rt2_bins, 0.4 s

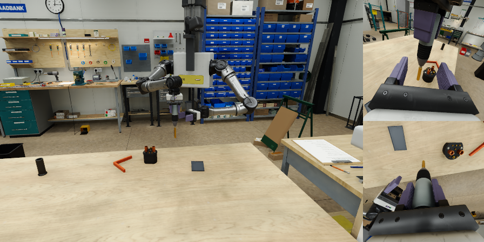R 561 31 341, 0 0 -100, 42 -91 0, 37. L 503 71 287, 82 -57 0, -57 -82 0, 66. Base. Camera 1735 460 689, -90 -30 -32, -31 95 -1

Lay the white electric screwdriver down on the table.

0 128 128 128 128 128 128 254 128 128 128 128 128 128 76 103 116 153
